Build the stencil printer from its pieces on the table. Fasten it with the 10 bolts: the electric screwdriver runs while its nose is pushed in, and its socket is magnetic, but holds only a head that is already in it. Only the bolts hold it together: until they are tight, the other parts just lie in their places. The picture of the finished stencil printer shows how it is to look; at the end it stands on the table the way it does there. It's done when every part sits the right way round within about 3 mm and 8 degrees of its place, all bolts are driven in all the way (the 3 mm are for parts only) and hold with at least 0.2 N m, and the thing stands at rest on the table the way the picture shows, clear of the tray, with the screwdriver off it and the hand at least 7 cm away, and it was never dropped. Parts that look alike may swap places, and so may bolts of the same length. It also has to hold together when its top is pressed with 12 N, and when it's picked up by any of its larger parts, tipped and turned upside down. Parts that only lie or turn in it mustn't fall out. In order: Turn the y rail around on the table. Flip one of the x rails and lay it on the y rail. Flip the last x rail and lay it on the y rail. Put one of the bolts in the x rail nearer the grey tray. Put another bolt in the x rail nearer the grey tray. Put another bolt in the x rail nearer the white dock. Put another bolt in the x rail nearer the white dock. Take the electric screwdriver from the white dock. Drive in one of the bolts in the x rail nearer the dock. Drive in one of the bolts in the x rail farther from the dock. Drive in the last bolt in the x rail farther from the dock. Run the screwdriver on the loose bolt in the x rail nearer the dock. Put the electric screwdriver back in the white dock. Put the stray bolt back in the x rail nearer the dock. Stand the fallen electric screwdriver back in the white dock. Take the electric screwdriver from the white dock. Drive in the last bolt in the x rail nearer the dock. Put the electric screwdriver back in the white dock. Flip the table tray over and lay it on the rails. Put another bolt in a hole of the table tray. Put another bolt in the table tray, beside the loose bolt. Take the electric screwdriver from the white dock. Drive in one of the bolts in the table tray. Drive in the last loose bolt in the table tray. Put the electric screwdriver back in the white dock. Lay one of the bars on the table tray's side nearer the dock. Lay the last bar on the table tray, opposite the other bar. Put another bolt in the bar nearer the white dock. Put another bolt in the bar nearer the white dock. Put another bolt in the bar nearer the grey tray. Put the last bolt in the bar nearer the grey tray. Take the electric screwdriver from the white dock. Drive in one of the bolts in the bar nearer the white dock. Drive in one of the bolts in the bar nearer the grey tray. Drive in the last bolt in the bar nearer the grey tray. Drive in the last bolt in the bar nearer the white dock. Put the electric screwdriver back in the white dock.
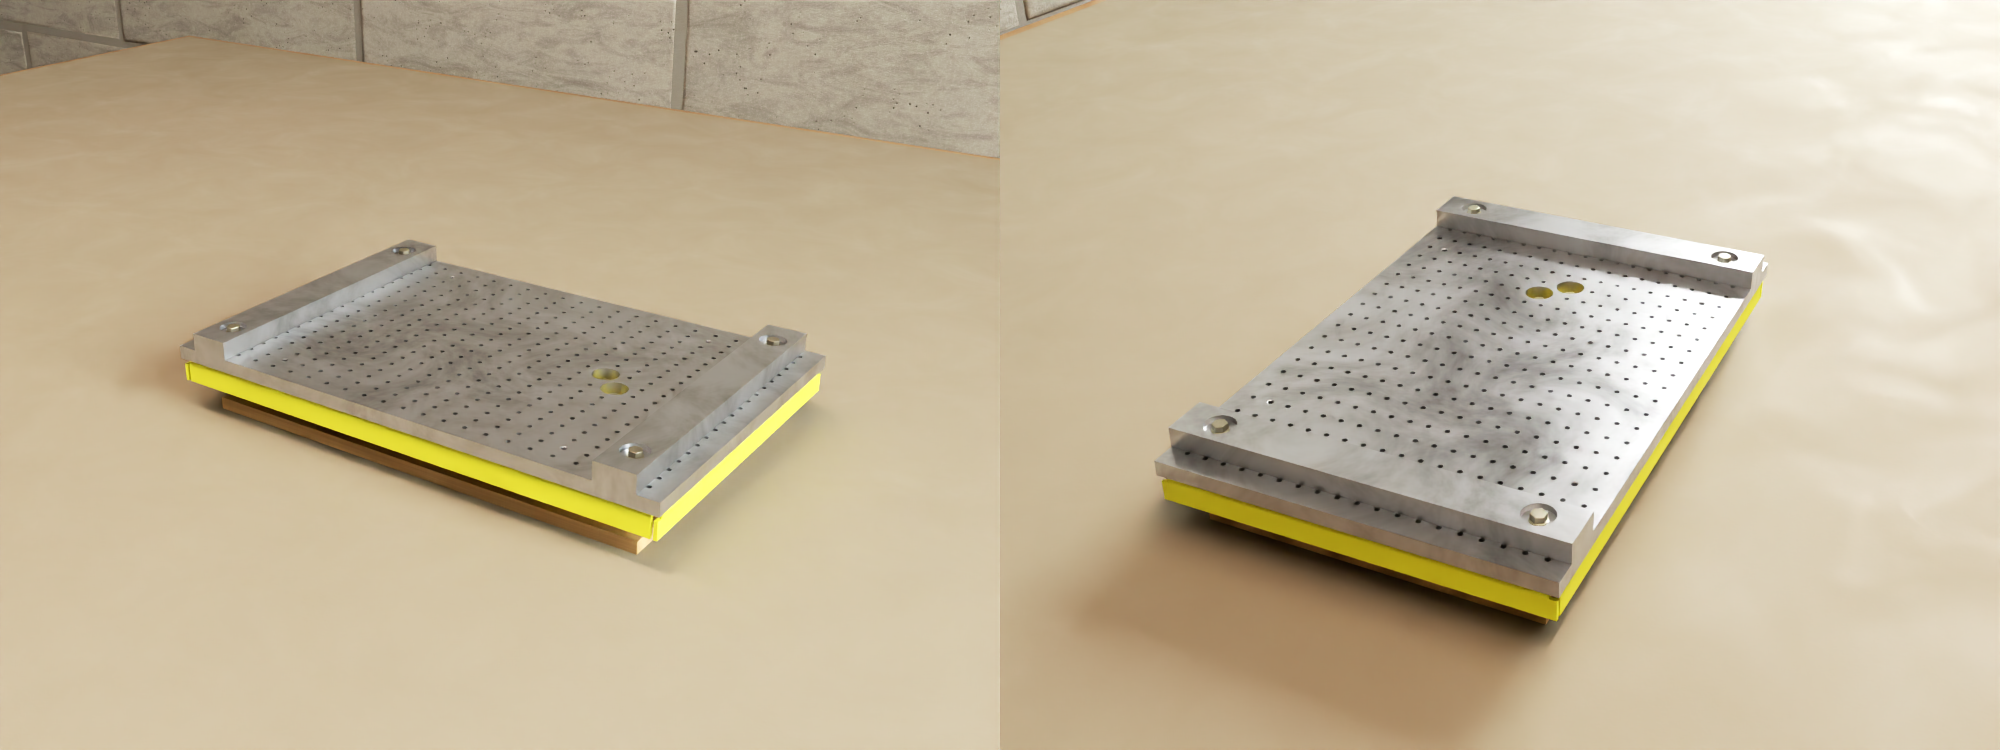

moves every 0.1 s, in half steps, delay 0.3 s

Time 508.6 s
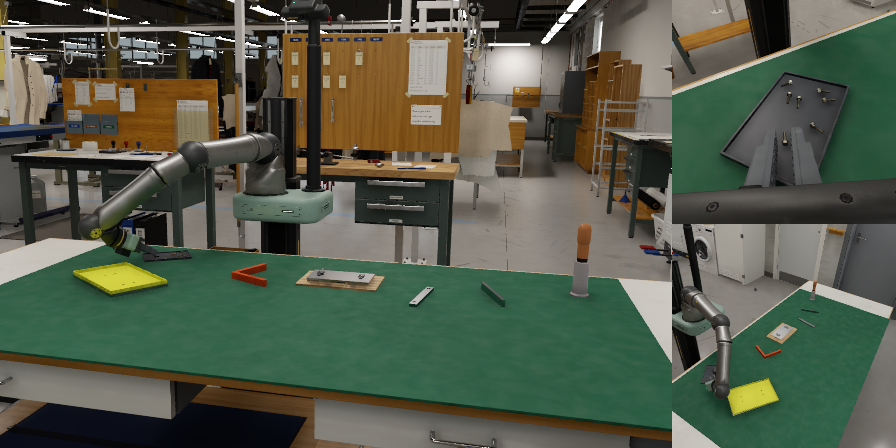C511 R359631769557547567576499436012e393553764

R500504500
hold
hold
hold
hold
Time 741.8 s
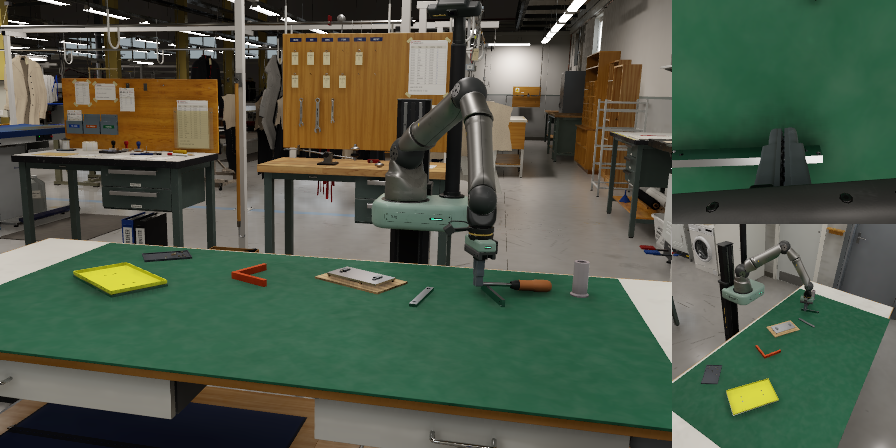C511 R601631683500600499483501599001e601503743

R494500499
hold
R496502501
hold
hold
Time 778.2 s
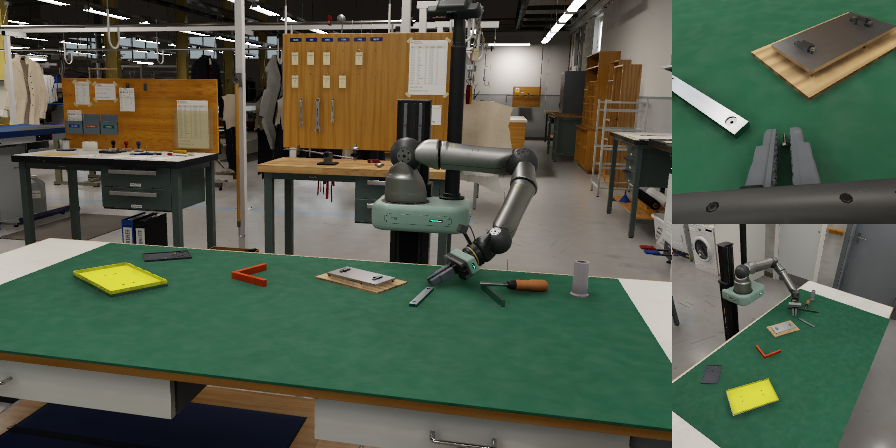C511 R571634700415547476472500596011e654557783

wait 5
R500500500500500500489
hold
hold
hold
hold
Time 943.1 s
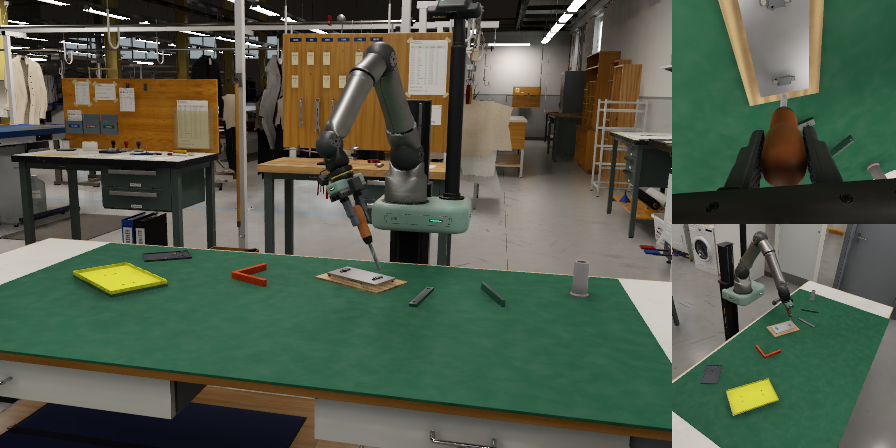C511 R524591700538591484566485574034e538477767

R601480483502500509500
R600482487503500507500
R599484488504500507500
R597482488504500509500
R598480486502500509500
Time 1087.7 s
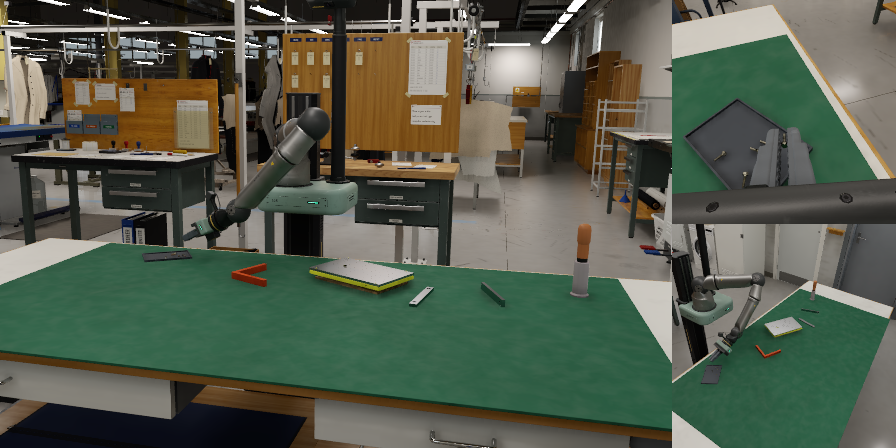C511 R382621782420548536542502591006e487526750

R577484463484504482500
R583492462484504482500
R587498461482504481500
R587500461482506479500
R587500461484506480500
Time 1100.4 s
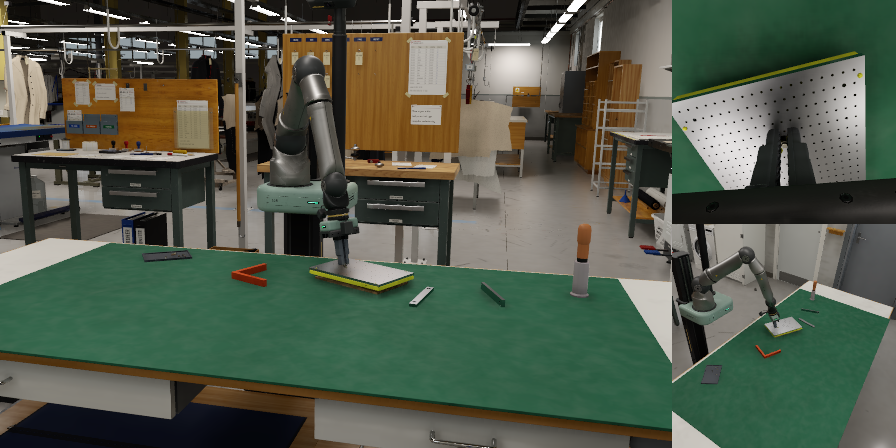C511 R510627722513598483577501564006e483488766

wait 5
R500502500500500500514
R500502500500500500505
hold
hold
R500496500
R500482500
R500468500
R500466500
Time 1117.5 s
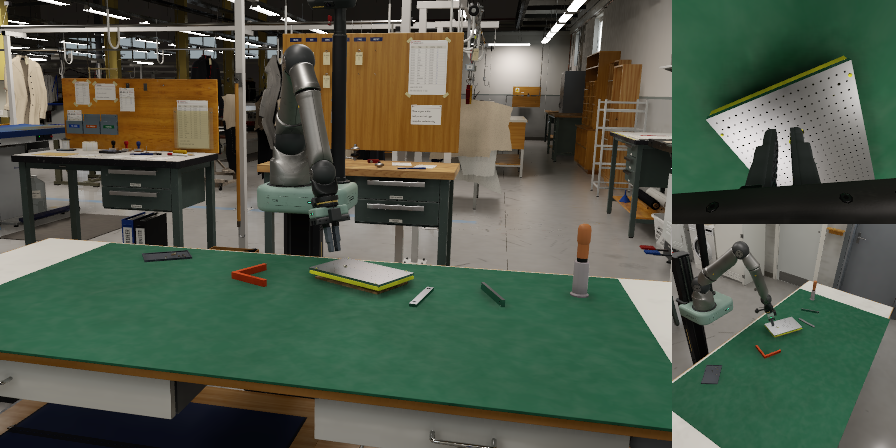C511 R502618726517596479587496549011e475480772

R449500523500534484497
R449500523500534484500
R449500523500532482500
R447500524502532482500
R449498525502532482500
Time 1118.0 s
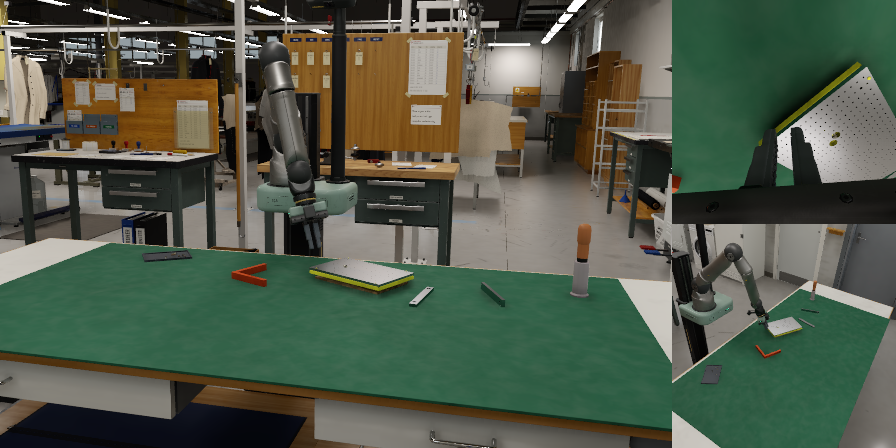C511 R488617732523593472597482519012e456478773

R451500523503530480500
R450500521503530480505
R450500521503530480500
R449500523503530480497
R447500524503530478500
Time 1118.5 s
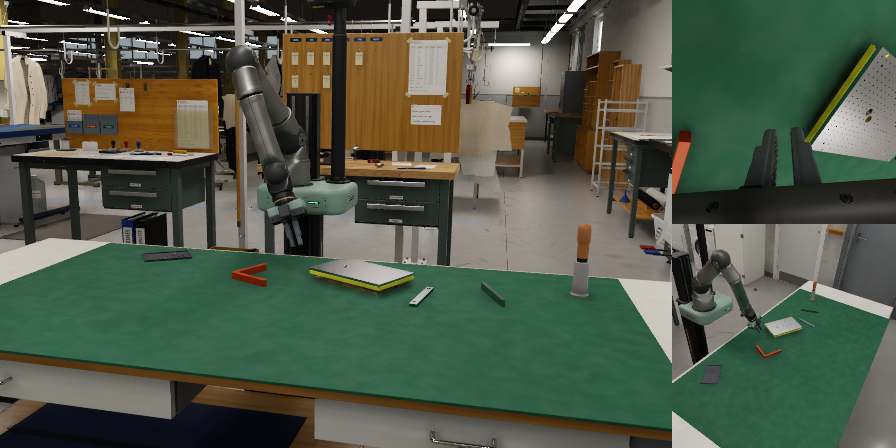C511 R473617739530589466593465488014e431481778

R447500523503530478500
R447500524506530477500
R447500524506528477500
R447500523506528477500
R448500521506528477500
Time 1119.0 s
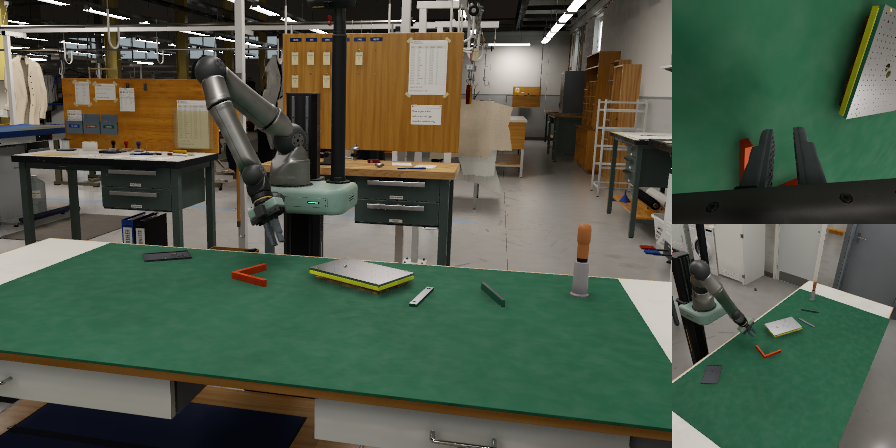C511 R459617745536584459577448461017e404488792

R444500520506528477500
R445500522507528477500
R447498523508526475504
R449498523508526475500
R447498523508526475500
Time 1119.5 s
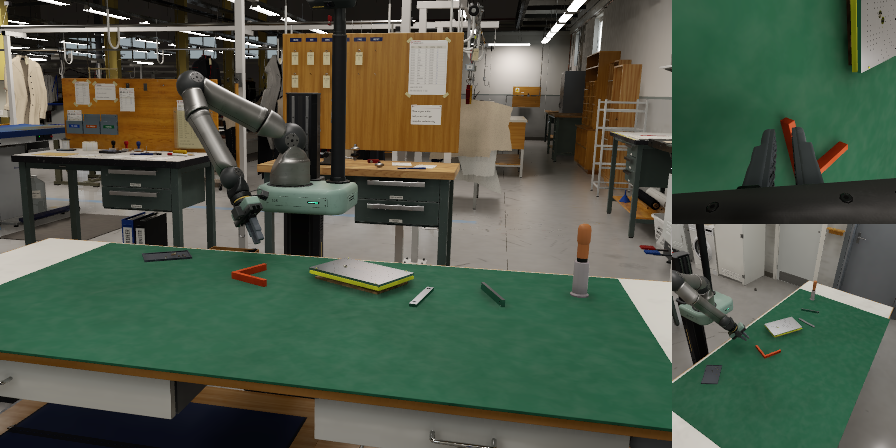C511 R445617751541578453553438442014e383499818

R450500521508526473500
R450500521508526473500
R450498521508524473500
R448498521508524473500
R448498521510522474500
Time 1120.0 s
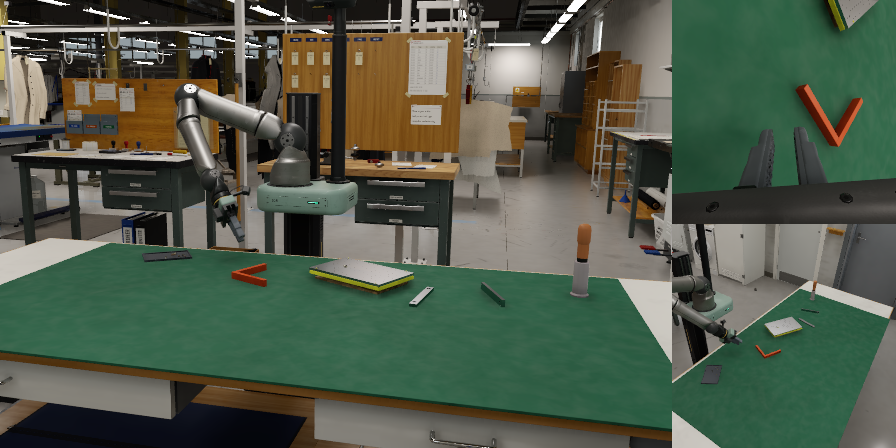C511 R429617758547571447516434426018e375509843

R448498521510522474500
R446500520510522474500
R444500522511522472500
R446498520511520472500
R445500522511520472500
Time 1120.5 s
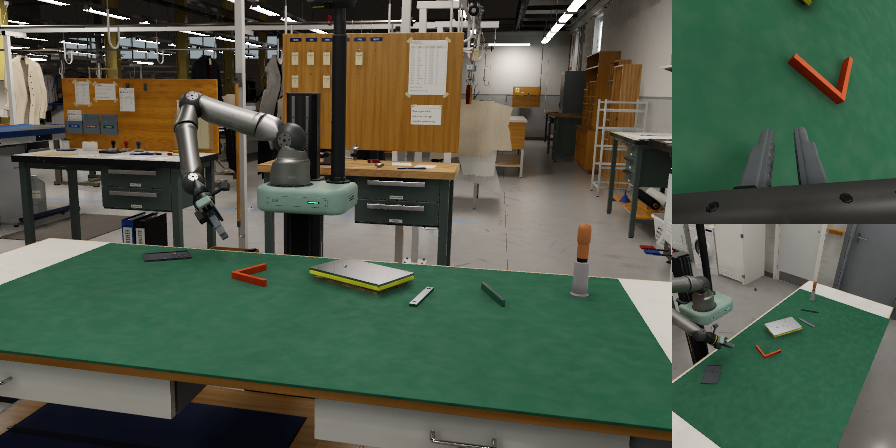C511 R416616763552564443486441421018e375515861

R445500522511520470500
R445500522513520470500
R446500520513518470500
R444500520511518470500
R446504520511516472504
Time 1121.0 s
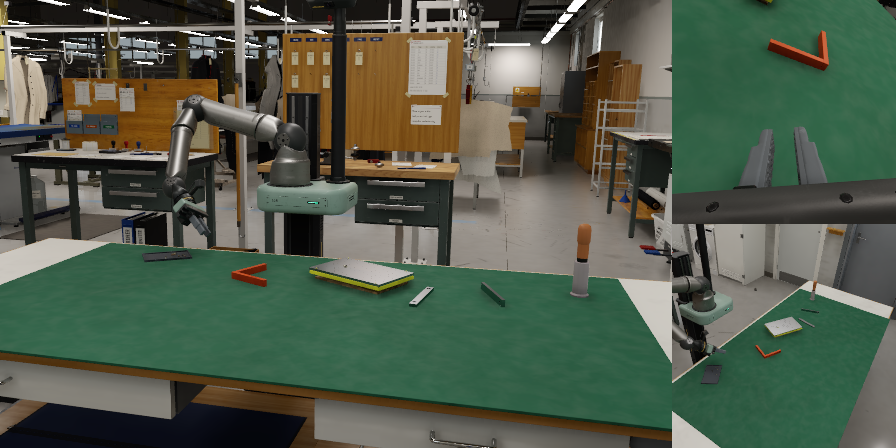C511 R400616770557554438452460422018e376519869

R450508521513514472500
R455514516512514474500
R462522512509512478500
R473530508508510483500
R485536505505506487500
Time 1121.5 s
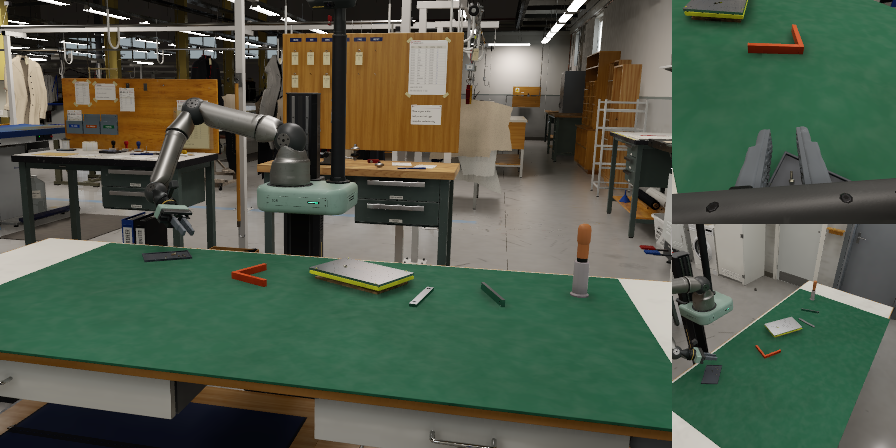C511 R385617776561545434432486428022e375522869

R493536503504504493503
R498532500
R501524496500500500494
R501518496
R502512499
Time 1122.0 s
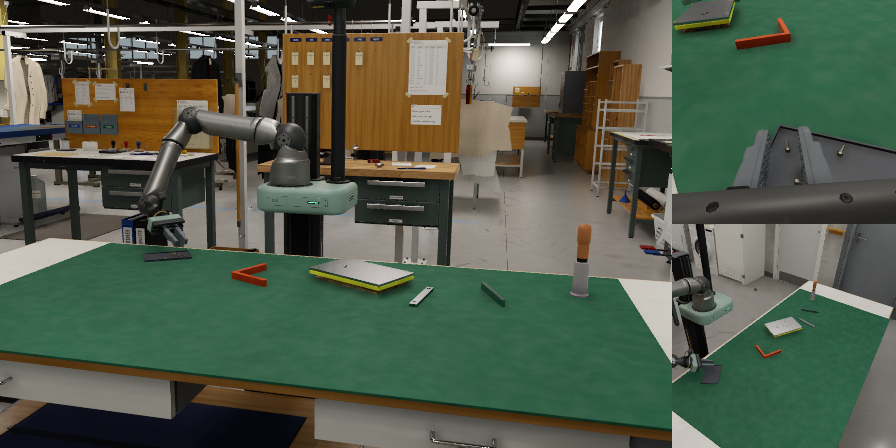C511 R380625778562541433427499432025e372530866

hold
hold
hold
hold
hold
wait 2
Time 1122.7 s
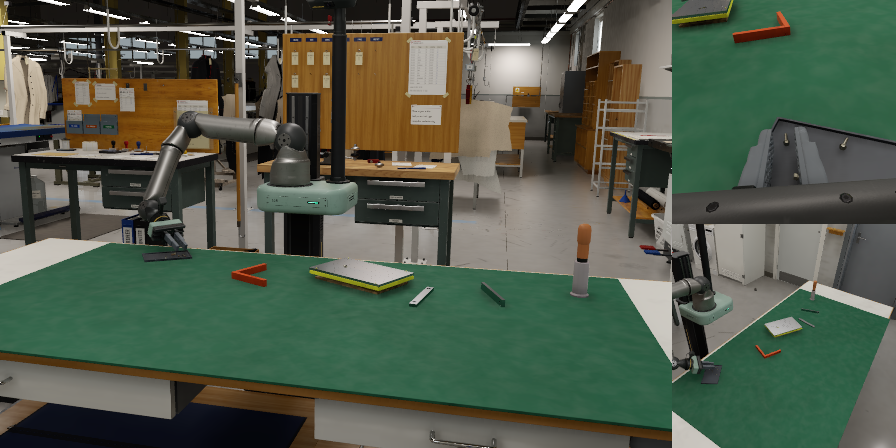C511 R380629777562541433427499432019e372534865

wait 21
R500500500500500500503
R502504499
R505508495500498500490
R509512490
R509512490500498500489
R506512493e499516498
R503510495
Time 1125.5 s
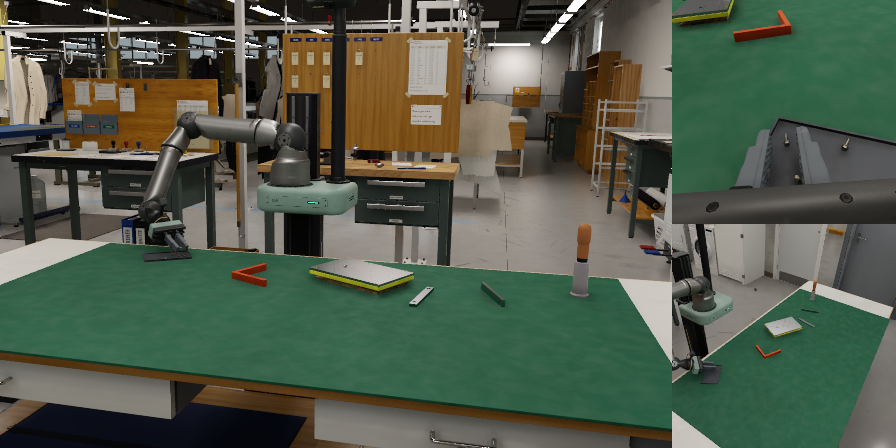C511 R381630776562541433427499431012e371534864

R503506497
R500504498
hold
hold
hold
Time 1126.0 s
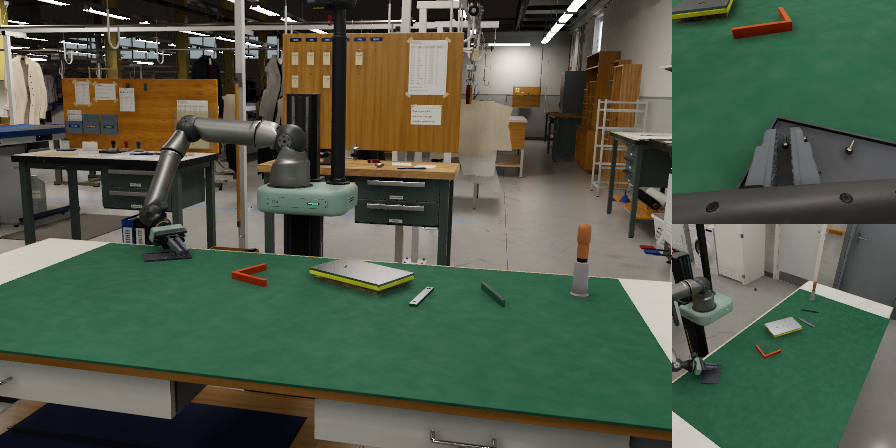C511 R382633774563541434428499431011e371537863

hold
hold
hold
hold
hold
hold
hold
hold
R500500500500500500489
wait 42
R500496500
R502488499502500500500
R507478497
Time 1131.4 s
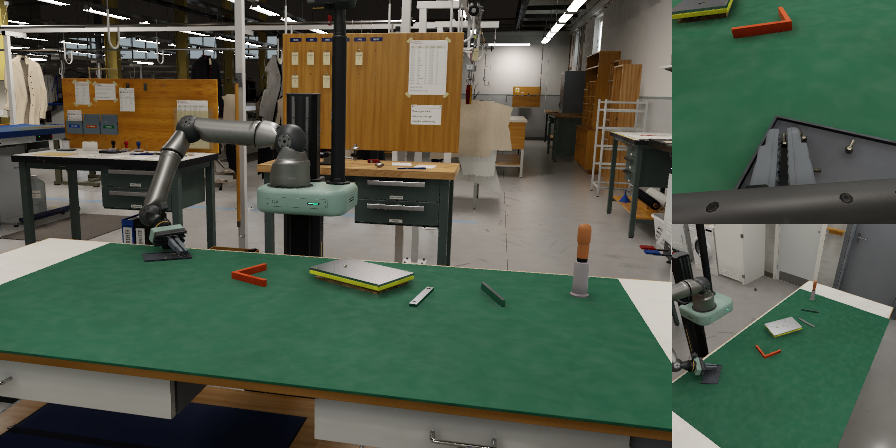C511 R382633775563541434428499431006e371538863

R512466495503500503500
R516454493507500504500
R527448488513500507500
R541446481516500510500
R555450474518500510500e519414474
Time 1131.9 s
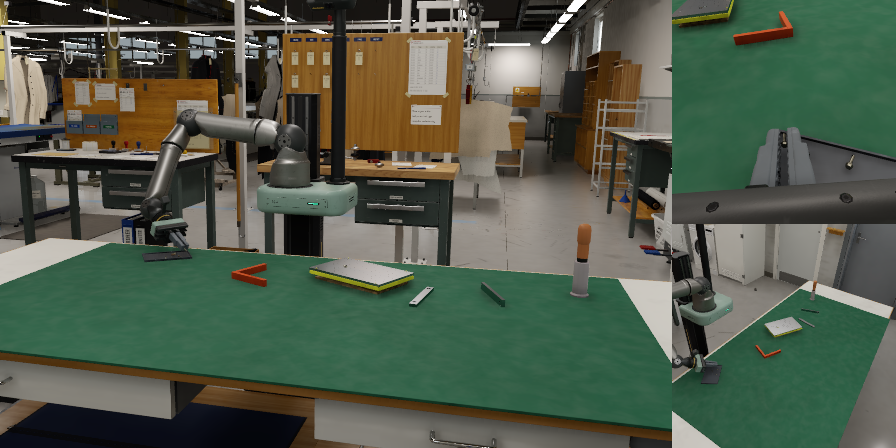C511 R384627774562543435428500431006e372532863

R567462470520502511500
R576472466522502513500
R584484464523502514500
R587492463523502514500
R589494463522502513500
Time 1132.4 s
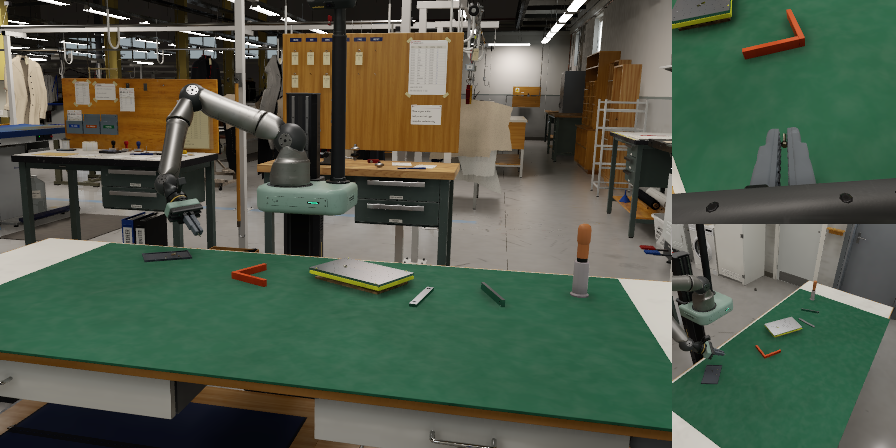C511 R398614767556560443427504432006e376509856

R589496461521504515500
R590500459521504515500
R590500458521504515500
R590500458523504516500
R588498459521504515500
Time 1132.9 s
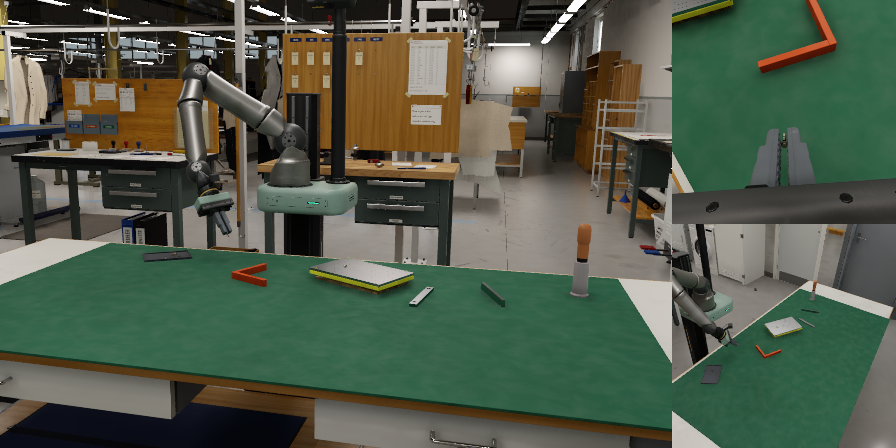C511 R423612757545578456424508436006e384492834

R581498462518502512500
R574498466518502512500
R567498469516504512500
R564498472514502511500e621472432
R560498473514502510500
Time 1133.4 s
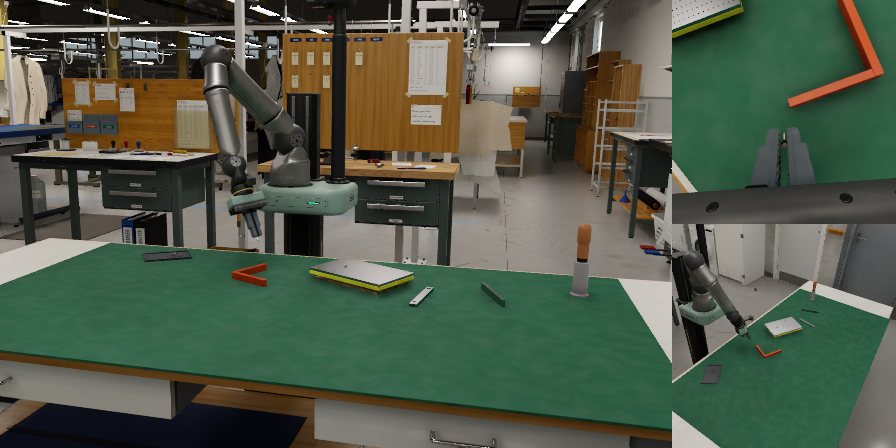C511 R447612746533590471421510440006e407479801

R560500473514502511500
R559500475514502511500
R559498477514502511500
R564500474514504511500
R570500471513504513500
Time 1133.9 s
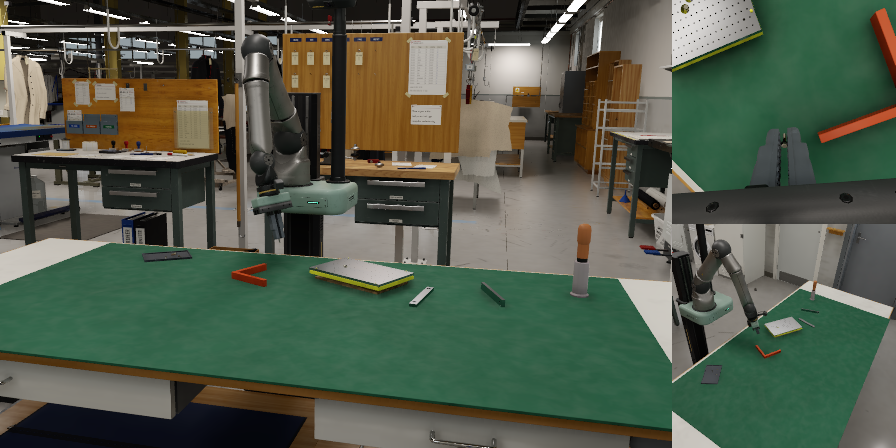C511 R464612738522596484418509444006e442472783

R575500468515502516500e625522492
R586502465519502517500
R594506460519504517500
R594508458519506517500
R585510462517504516500
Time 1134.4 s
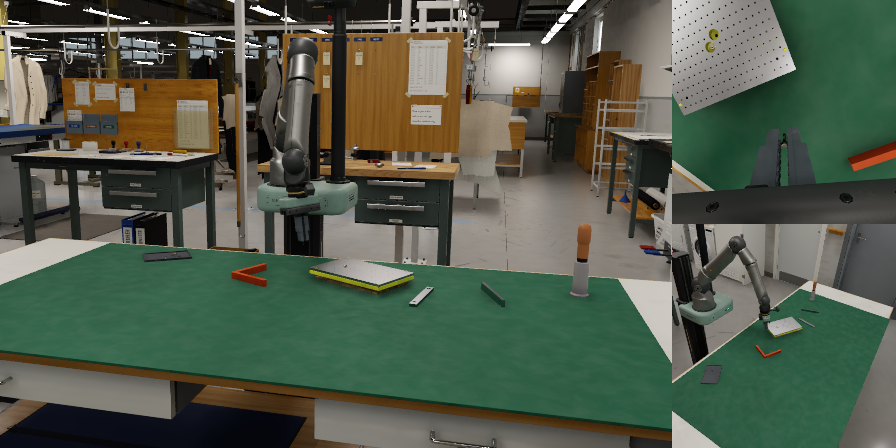C511 R483611730510599497415507448006e478474778

R573516468515504516500
R560524473511504513500
R544530480508502508500
R530534486507500504500
R516532492503500503500
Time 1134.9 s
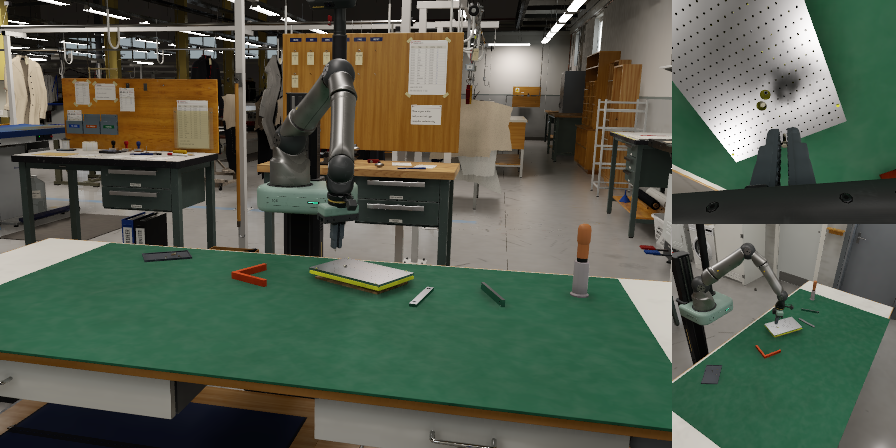C511 R507614720494599514412502452006e506490775

R507528497
R504518501
R502510500
R500506500
hold
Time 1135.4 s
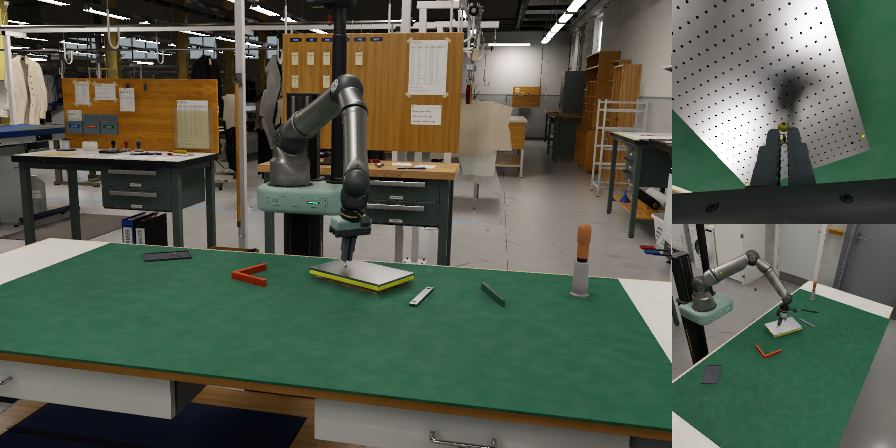C511 R512622717491598518412500453006e512502771

hold
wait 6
R500500500502502500500
hold
R500500500500500500500
hold
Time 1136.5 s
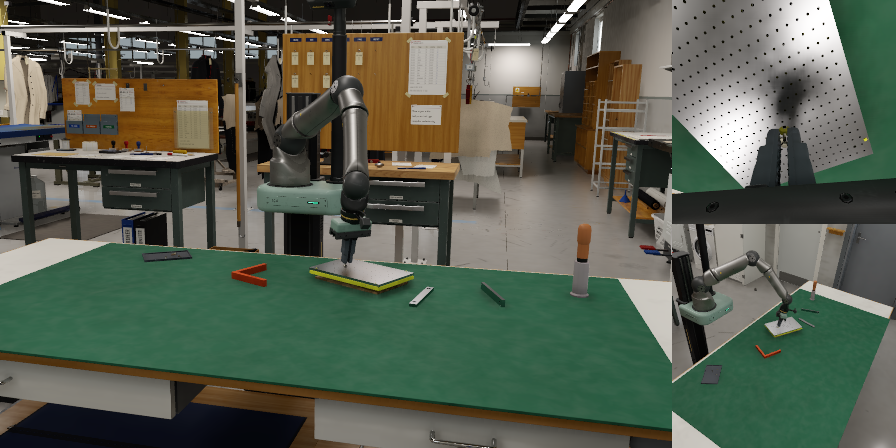C511 R513624717491598518412500453006e512503771

hold
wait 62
R500504500
R500508500500500498500
R500510500
R498510500500500498500
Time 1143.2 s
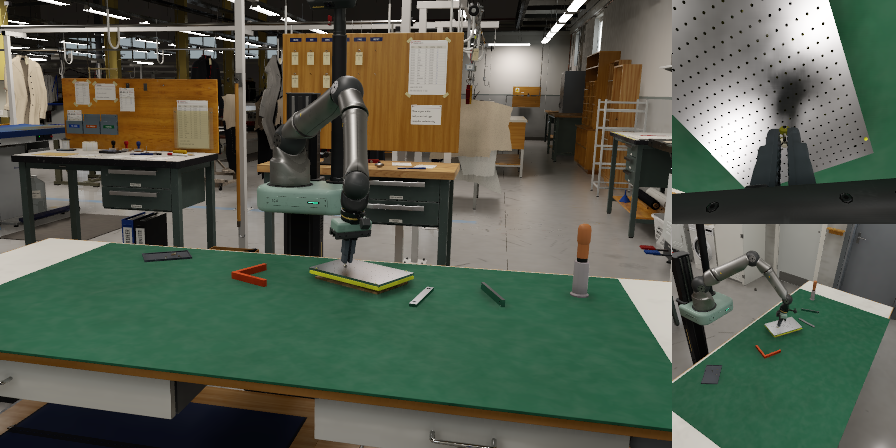C511 R513624717491598518412500453006e512503770

R500508500500500498500
R500506500
R500506500
hold
R500506500
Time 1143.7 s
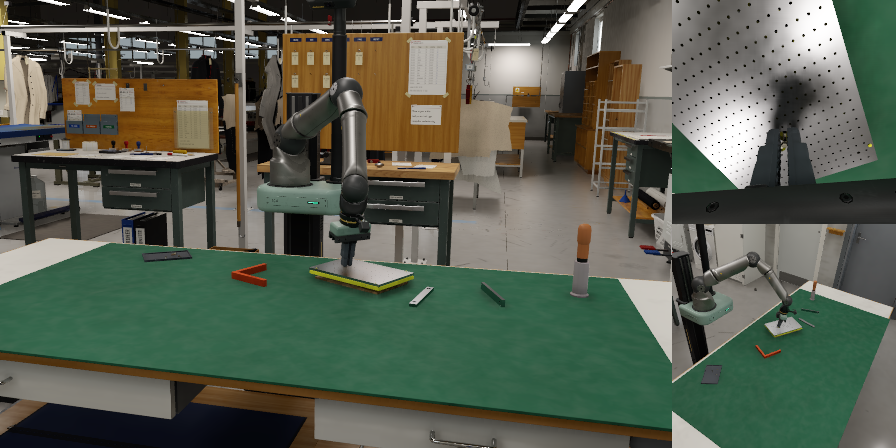C511 R513626717492598519412502453006e512504769

hold
R502506500
hold
hold
hold
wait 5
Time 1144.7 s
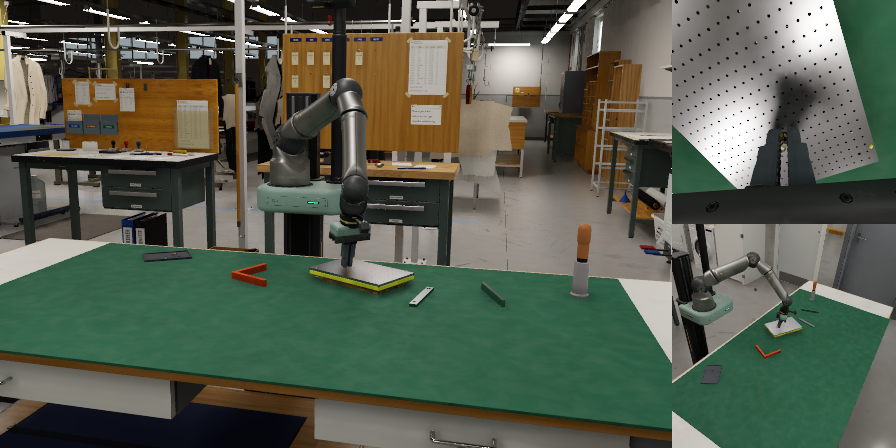C511 R513626717492598519412502453006e512505769

R502504500
R502502500
R500500500
R500500498
hold
hold
R500502500
hold
R500504500
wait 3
